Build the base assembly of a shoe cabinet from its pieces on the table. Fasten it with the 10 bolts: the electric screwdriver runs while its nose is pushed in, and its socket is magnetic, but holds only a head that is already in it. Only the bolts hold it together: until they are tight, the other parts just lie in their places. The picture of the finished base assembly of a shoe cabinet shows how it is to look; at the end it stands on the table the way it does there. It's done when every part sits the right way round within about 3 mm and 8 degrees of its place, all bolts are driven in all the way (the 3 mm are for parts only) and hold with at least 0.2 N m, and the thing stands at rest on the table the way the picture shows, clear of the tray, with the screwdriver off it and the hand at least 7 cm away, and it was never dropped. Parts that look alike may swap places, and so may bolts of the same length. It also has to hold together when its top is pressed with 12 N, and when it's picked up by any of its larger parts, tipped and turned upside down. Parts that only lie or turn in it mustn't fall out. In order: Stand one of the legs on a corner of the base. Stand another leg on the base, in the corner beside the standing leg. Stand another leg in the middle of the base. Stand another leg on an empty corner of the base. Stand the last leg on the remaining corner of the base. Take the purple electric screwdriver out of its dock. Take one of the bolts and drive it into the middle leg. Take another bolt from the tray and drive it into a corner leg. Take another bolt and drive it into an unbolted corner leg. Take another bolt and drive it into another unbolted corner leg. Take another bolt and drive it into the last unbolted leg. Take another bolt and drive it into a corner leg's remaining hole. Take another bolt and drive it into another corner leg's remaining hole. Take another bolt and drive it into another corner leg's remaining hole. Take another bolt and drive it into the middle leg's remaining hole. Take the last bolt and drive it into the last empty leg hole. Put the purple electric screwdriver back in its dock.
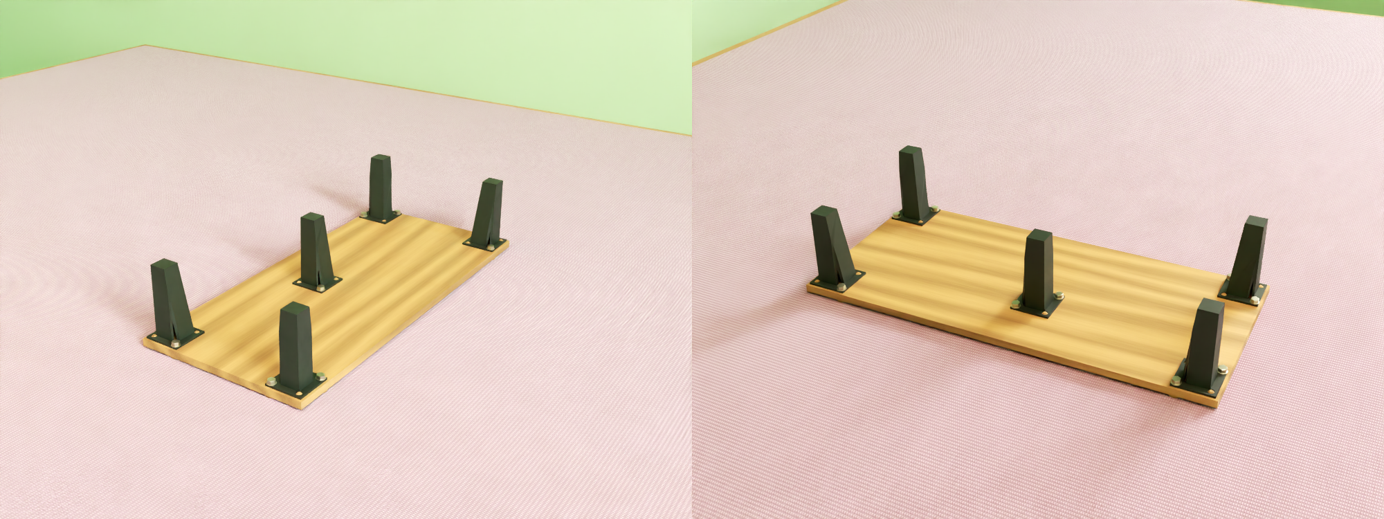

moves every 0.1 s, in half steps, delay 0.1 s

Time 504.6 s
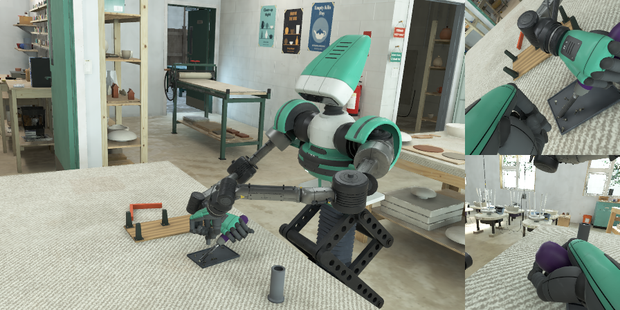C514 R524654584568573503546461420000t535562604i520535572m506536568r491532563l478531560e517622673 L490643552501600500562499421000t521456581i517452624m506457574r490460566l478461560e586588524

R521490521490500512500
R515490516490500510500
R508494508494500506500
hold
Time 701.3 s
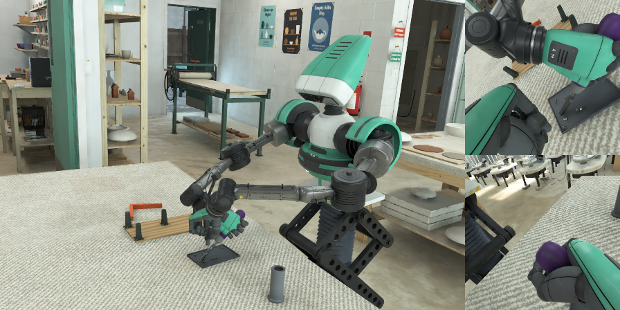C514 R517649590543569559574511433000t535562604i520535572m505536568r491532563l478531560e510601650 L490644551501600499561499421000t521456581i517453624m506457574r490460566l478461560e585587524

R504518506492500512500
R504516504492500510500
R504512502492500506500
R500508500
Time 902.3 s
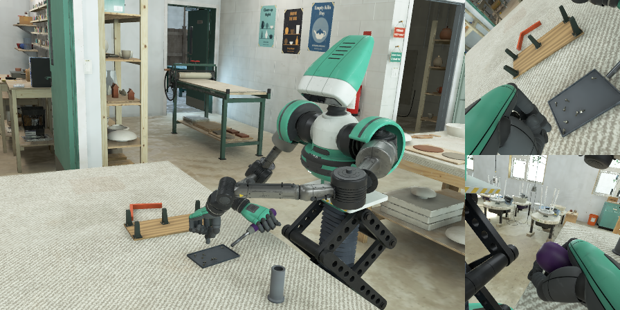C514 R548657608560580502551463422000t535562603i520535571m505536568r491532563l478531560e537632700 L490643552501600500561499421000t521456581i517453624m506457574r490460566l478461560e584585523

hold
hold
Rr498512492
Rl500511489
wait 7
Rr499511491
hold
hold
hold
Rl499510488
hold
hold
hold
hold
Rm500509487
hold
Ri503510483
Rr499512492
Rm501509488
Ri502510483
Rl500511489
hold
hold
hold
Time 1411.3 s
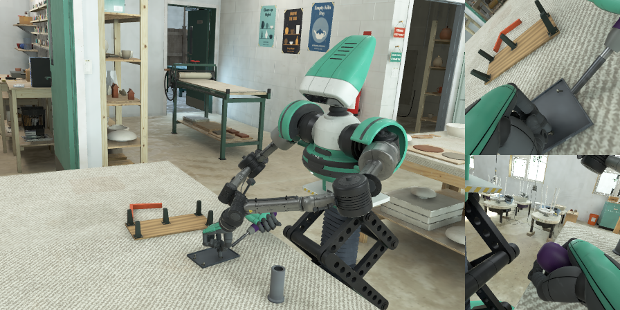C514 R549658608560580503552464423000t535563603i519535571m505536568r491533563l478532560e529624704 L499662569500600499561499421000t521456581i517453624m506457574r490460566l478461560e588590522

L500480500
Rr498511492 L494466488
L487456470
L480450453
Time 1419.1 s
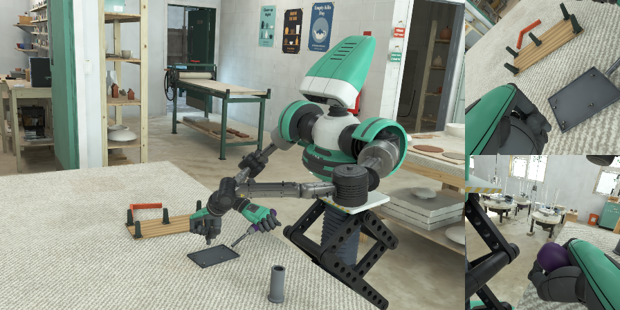C514 R549658608560580503552464422000t535562603i520535571m505536568r490532563l478531560e529625704 L490643551501600499561499421000t521456581i517453624m506457574r490460566l478461560e585583522

R499484474502510494500
R502476452506518490500
R504470436508524486500e497506468
R504466426507528484500
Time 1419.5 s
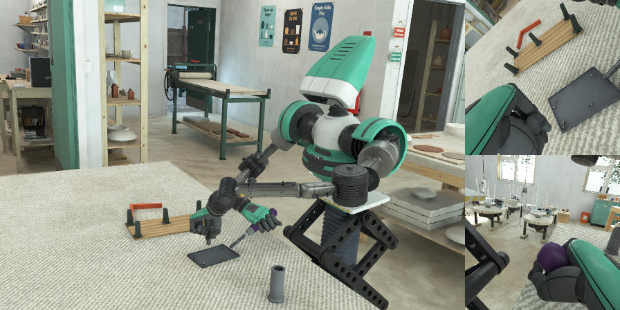C514 R549653599566575498539463416000t535562603i520535571m505536568r490532563l478531560e528626699 L490643551501600499561499421000t521456581i517453624m506457574r490460566l478461560e585583522

R501464424507528482500
R498466428505530482500r499512492
R496470434503528484500
R494480446502522488500
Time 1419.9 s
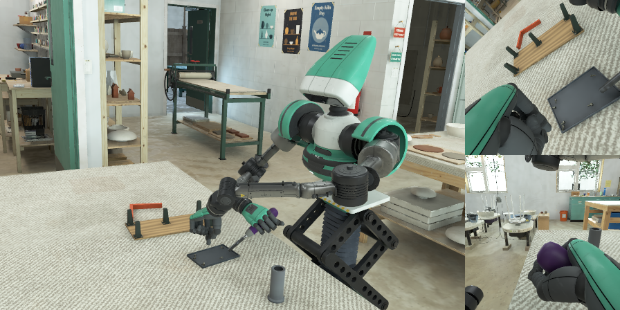C514 R549646584575565487517464408000t535562603i520535571m505536568r491533563l478531560e529628692 L490643551501600499561499421000t521456581i517453624m506457574r490460566l478461560e585583522

R495494462500516492500
R493506482
R494512494
R494510498
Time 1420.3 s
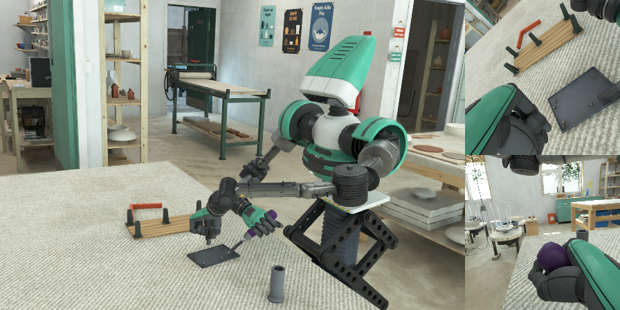C514 R548646578576562482509463407000t535562603i520535571m505536568r491533563l478531560e530630689 L490643551501600499561499421000t521456581i517453624m506457574r490460566l478461560e585583522

R496506498
hold
R500500500
hold
hold
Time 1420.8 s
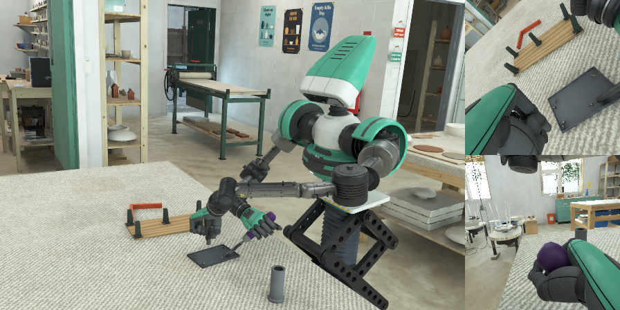C514 R547648578576562482509463408000t535562603i520535571m505536568r491533563l478531560e530630688 L490643551501600499561499421000t521456581i517453624m506457574r490460566l478461560e585583522

hold
R500498500502500500500
hold
Rr499511492
Ri502510484
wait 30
Rm502509489
hold
hold
hold
hold
Rm501509489
hold
hold
hold
hold
hold
hold
Rm500509489
hold
hold
Ri501510483
hold
hold
Rl499511490
hold
Ri502510483
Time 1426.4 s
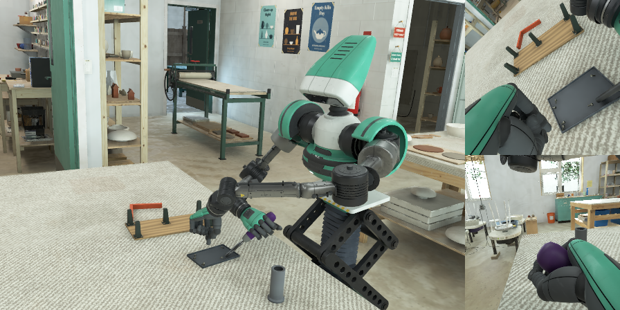C514 R547648578576563483509464407000t535562603i519535571m505536568r491532563l478532560e530630688 L490643551501600499561499421000t521456581i517453624m506457574r490460566l478461560e585583522

Rr499511491
Rm501509489
Rl500510489
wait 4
R502496498
R502494496500502500500r499512492
R502492498
hold
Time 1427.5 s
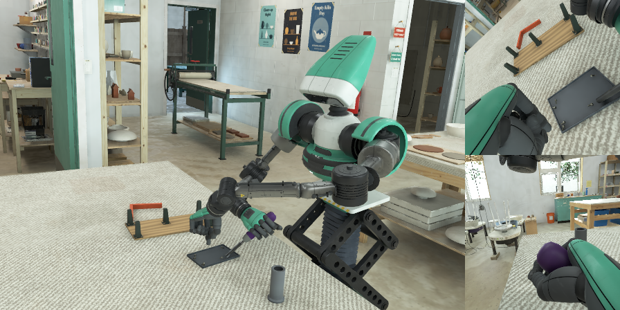C514 R547647577576562482508464407000t535563603i520535571m505536568r491533563l478532560e530630688 L490643551501600499561499421000t521456581i517453624m506457574r490460566l478461560e585583522

R498494500
R496496498
R494498496
R494498496
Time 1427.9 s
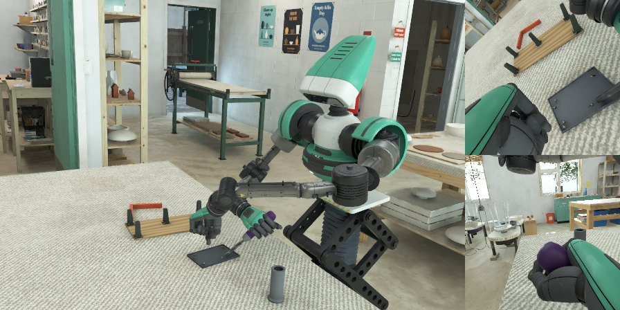C514 R547647577576562482508464407000t535563603i520535571m505536568r491533563l478532560e530630688 L490643551501600499561499421000t521456581i517453624m506457574r490460566l478461560e585583522

R494498498l499510488
R494500500
R496502500
R496502500
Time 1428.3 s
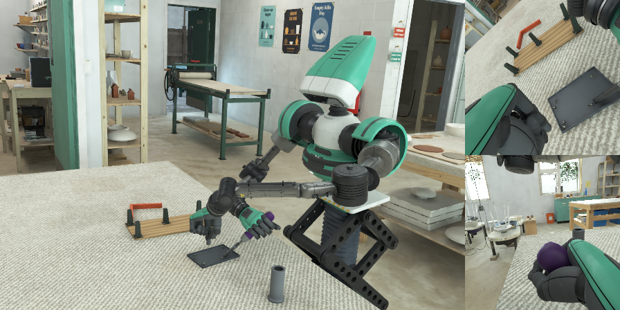C514 R546647577576562482508464407000t535562603i520535571m505536568r491533563l478531560e530630687 L490643551501600499561499421000t521456581i517453624m506457574r490460566l478461560e585583522

R494504504500496502500
R492504512500492502500
R487504524500484502500l500511489
R479504535500476500500
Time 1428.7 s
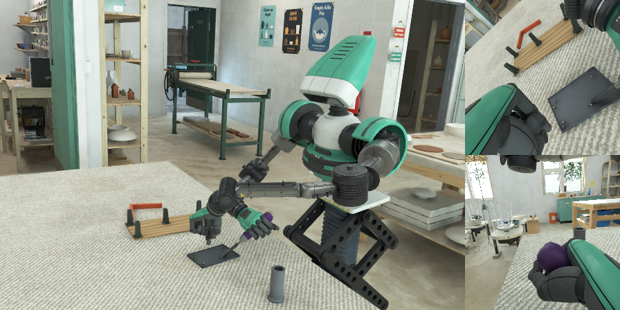C514 R544648579576563486514463408000t535562603i520535571m505536568r491533563l478531560e529629686 L490643551501600499561499421000t521456581i517453624m506457574r490460566l478461560e585583522

R475502527500478500500
R472500515502484498500
R474500499
R474500489i502510483
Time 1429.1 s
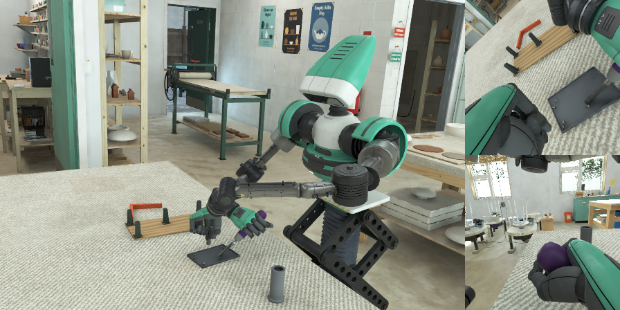C514 R539648583577563495524463410000t535562603i520535571m505536568r491533563l478531560e526627684 L490643551501600499561499421000t521456581i517453624m506457574r490460566l478461560e585583522

R473500485
R471498485
R473498485
R476498487
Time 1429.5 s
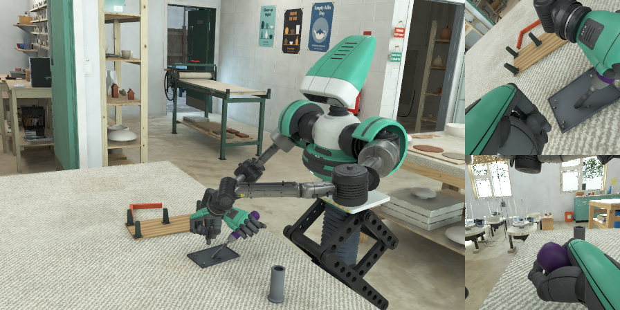C514 R533648580577563495525463410000t535562603i520535571m505536568r491533563l478531560e524626677 L490643551501600499561499421000t521456581i517453624m506457574r490460566l478461560e585583522

R475500485
R475500485500500500500
R484506493498500504500
R494512498496500508500m502509489e496496500
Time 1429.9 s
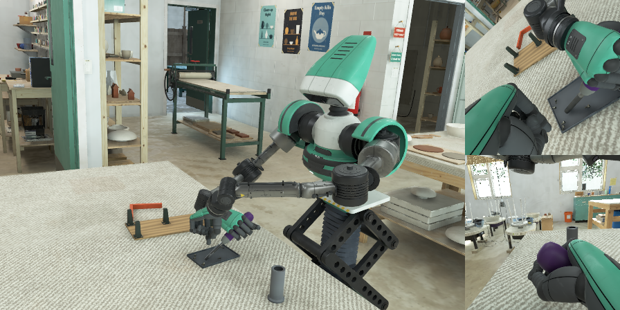C514 R528648577577564495525463410000t535562603i520535571m505536568r491533563l478531560e523624674 L490643551501600499561499421000t521456581i517453624m506457574r490460566l478461560e585583522

R502516504494500510500
R504518504494500512500
R504518504494500510500
R504514502494500508500m501509489
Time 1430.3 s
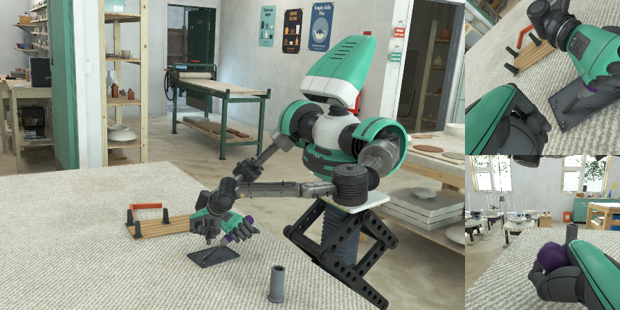C514 R528652578572569493528462412000t535562603i520535571m506536568r491533563l478531560e523624675 L490643551501600499561499421000t521456581i517453624m506457574r490460566l478461560e585583522

R502508500
hold
R498500500
R496500500
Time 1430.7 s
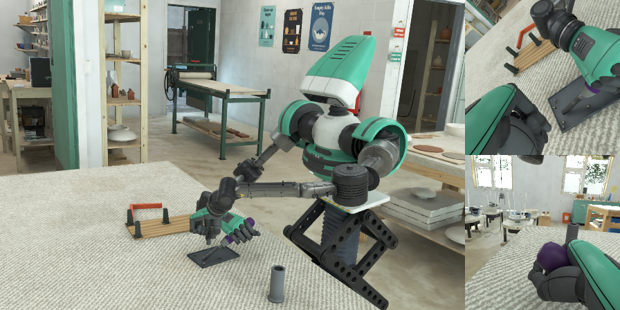C514 R529654578569571491529461413000t535562603i520535571m506536568r491533563l478531560e523625676 L490643551501600499561499421000t521456581i517453624m506457574r490460566l478461560e585583522

hold
hold
Rr498511492
Rm500509489
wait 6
Ri502510484
hold
hold
hold
R498500502506496504500
R496504508516488509500m501509488
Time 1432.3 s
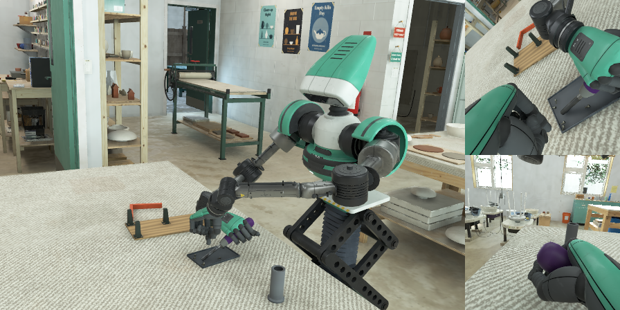C514 R528654578569572491529461413000t535562603i520535571m505536568r490532563l478531560e523625675 L490643551501600499561499421000t521456581i517453624m506457574r490460566l478461560e585583522

R494504510518486511500r499511491
R496502506512492508500
R500500498500502500500
R504496490486510492500
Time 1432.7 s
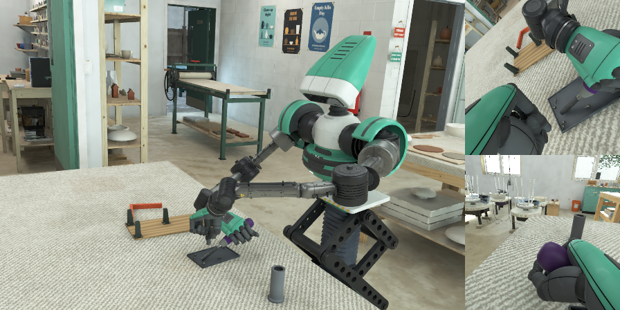C514 R527655580565576503538471412000t535562603i520535571m505536568r491532563l478531560e520622673 L490643551501600499561499421000t521456581i517453624m506457574r490460566l478461560e585583522

R506494486474516487500r499512492
R505494484469520483500
R506494486476518487500
R504496492
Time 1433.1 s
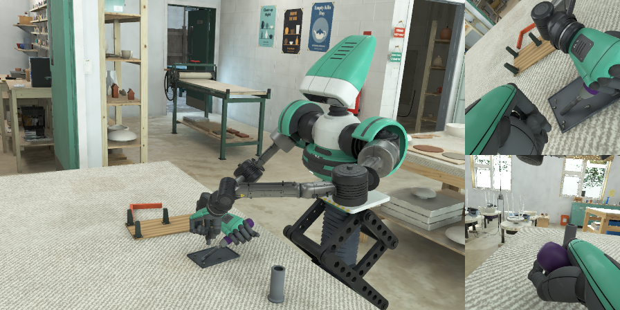C514 R528654576570570485526456414000t535562603i520535571m505536568r491532563l478531560e525626676 L490643551501600499561499421000t521456581i517453624m506457574r490460566l478461560e585583522

R500500500502498500500
R496502508516488507500
R498502512520486509500m501509489
R504500512514492506500e482486501
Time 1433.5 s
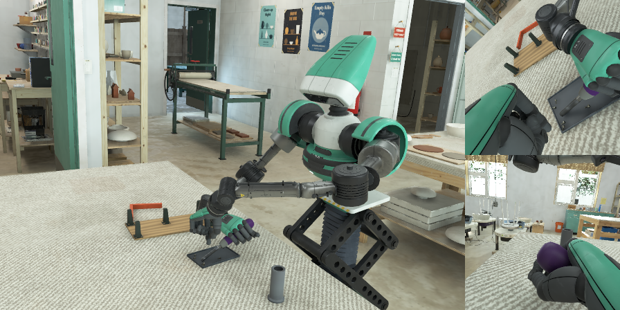C514 R528654576570570484526455414000t535562603i520535571m505536568r491532563l478531560e525627675 L490643551501600499561499421000t521456581i517453624m506457574r490460566l478461560e585583522

R514500512502498506500
R527502515496500510500
R533502517492500514500
R529502517492500514500
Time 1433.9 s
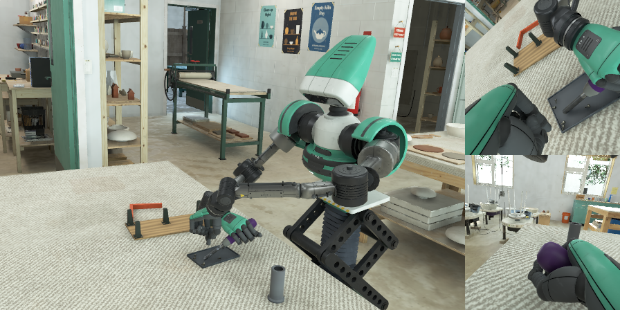C514 R532655579565575490532460414000t535562603i520535571m505536568r491532563l478531560e524626680 L490643551501600499561499421000t521456581i517453624m506457574r490460566l478461560e585583522

R520502511492500510500
hold
R502498502
hold
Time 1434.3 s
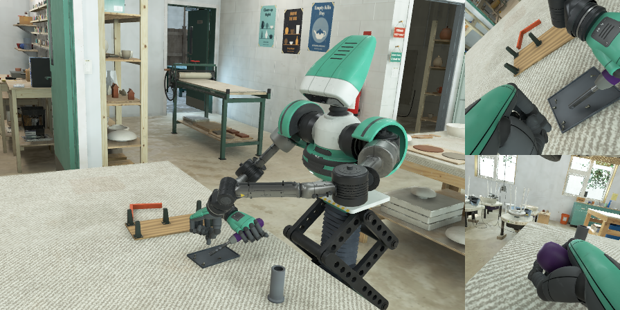C514 R535656581561578486534459415000t535562603i520535571m505536568r491532563l478531560e526627684 L490643551501600499561499421000t521456581i517453624m506457574r490460566l478461560e585583522

hold
R500498500500500502500
hold
hold
hold
hold
hold
Ri502510483
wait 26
Rr499512492
hold
hold
hold
hold
hold
hold
hold
Ri501510484
hold
hold
hold
hold
hold
Rl500511490
hold
hold
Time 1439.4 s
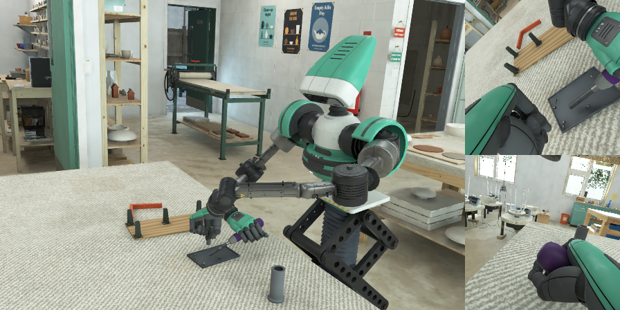C514 R535656581561578487534459415000t535563603i519535571m505536568r491533563l478532560e526627684 L490643551501600499561499421000t521456581i517453624m506457574r490460566l478461560e585583522

Ri502510483r498511492l499510489
hold
hold
hold
hold
hold
hold
hold
hold
Rr499511491l500510488
hold
hold
hold
hold
Rr499512492
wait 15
Rl500511489
hold
Ri502510483
hold
hold
hold
hold
hold
hold
hold
hold
hold
hold
hold
hold
hold
Rm501509488
hold
hold
hold
hold
hold
hold
hold
hold
hold
hold
hold
hold
Rl499510489
hold
hold
R504494500500502500500
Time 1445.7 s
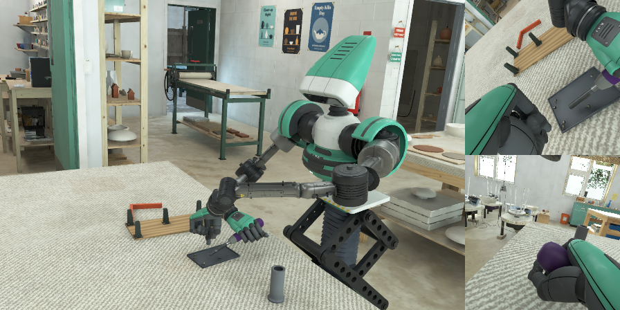C514 R535656581561578487534459415000t535563603i520535571m505536568r491532563l478531560e526627684 L490643551501600499561499421000t521456581i517453624m506457574r490460566l478461560e585583522

R510488498498506494500
R518478493496512486500
R528466491491522474500
R536458487487528468500
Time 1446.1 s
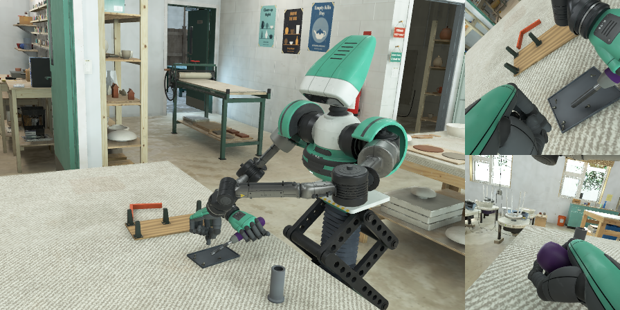C514 R538653580566573481525455414000t535563603i520535571m505536568r491532563l478531560e529629687 L490643551501600499561499421000t521456581i517453624m506457574r490460566l478461560e585583522

R544456485483532467500
R542460485481530469500
R532472487483526473500e553524524
R518488489485518482500
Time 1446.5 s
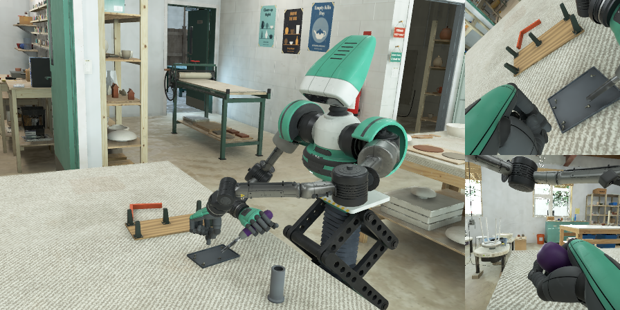C514 R546644576574552458495443418000t535563603i520535571m505536568r491532563l478531560e540635693 L490643551501600499561499421000t521456581i517453624m506457574r490460566l478461560e585583522

R504504494m501509489l500511489
R494510496498502498500
R492508496
R494506496
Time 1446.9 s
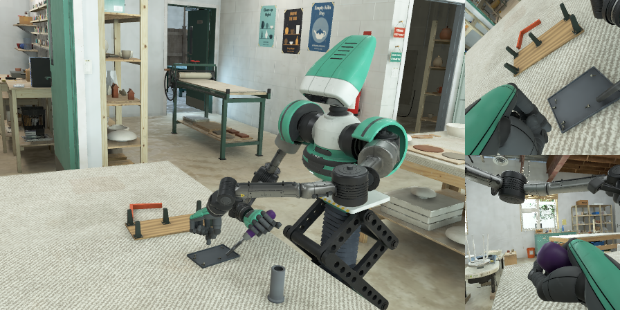C514 R546645574575545452486440422000t535563603i520535571m506536568r491532563l478531560e543637692 L490643551501600499561499421000t521456581i517453624m506457574r490460566l478461560e585583522

hold
hold
hold
hold
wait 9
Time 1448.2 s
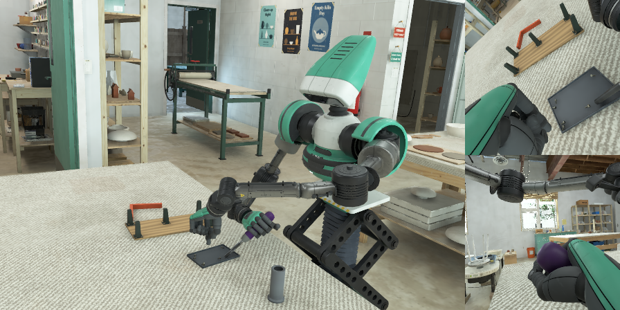C514 R546645574575546452487439422000t535563603i520535571m505536568r491532563l478532560e543637692 L490643551501600499561499421000t521456581i517453624m506457574r490460566l478461560e585583522

hold
hold
hold
hold
hold
hold
Rm500509489
hold
hold
hold
Rm501509489
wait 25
Rm501509489
hold
hold
hold
hold
hold
hold
hold
hold
hold
hold
hold
hold
hold
hold
hold
hold
hold
R500496500500502500500
R502494498500504500500
R502492498
R500492498
R496494498
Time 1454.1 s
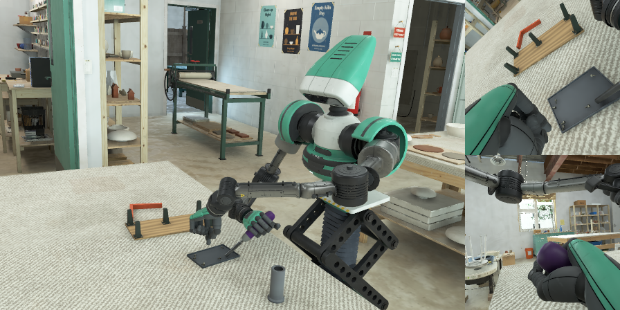C514 R546644573574545451485440422000t535563603i520535571m505536568r491532563l478532560e544637692 L490643551501600499561499421000t521456581i517453624m506457574r490460566l478461560e585583522

R494496498
R494498498
R494498498
R496500498
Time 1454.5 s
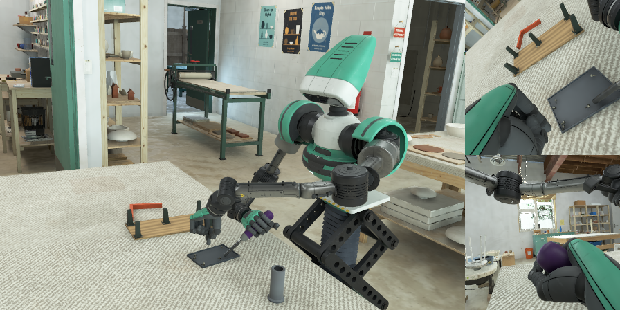C514 R545644573574545450485439422000t535563603i520535571m505536568r491532563l478532560e543637692 L490643551501600499561499421000t521456581i517453624m506457574r490460566l478461560e585583522

R496504498
R498504498
R496504500
R494504506502496502500
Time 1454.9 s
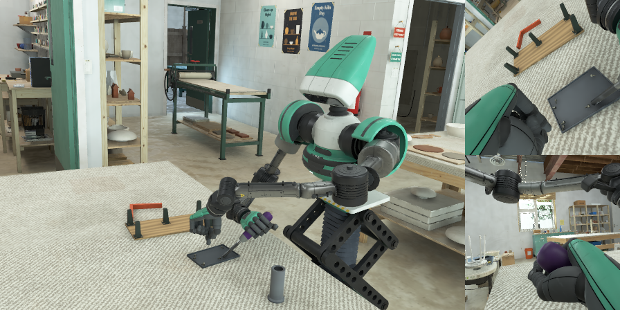C514 R544645572574545450485439422000t535563603i520535571m505536568r491532563l478532560e543637691 L490643551501600499561499421000t521456581i517453624m506457574r490460566l478461560e585583522

R490504514502490502500
R485502527502482502500
R479502529500478500500
R474500515500484498500
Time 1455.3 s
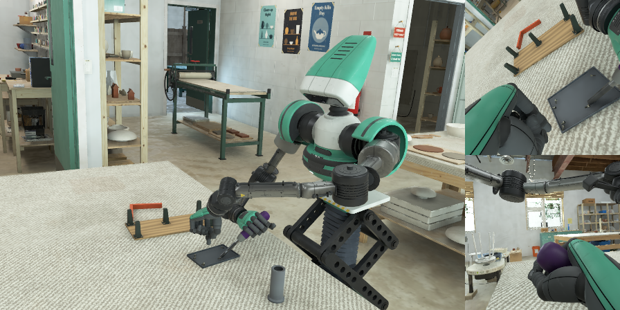C514 R542646576577547458493440421000t535563603i520535571m505536568r491532563l478532560e541636690 L490643551501600499561499421000t521456581i517453624m506457574r490460566l478461560e585583522

R474498497
R476498487
R475498485
R474500487l499510489
